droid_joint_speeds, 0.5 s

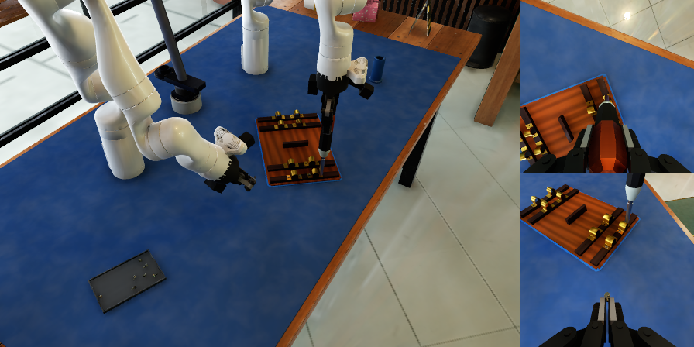R joints -40 37 -27 124 -46 34 135, 434 -265 864, 15 61 -77, 97 -25 0, 2. L joints 41 46 3 57 -1 75 122, 539 -59 958, 3 0 -100, 34 -94 1, 30. Camera 875 -877 1617, -40 60 -70, 83 55 0

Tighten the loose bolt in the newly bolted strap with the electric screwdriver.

[0.00, 0.00, 0.00, 0.00, 0.00, 0.00, 0.00, 0.99, -0.21, -0.09, -0.11, 0.16, -0.14, -0.13, 0.17, 1.00]
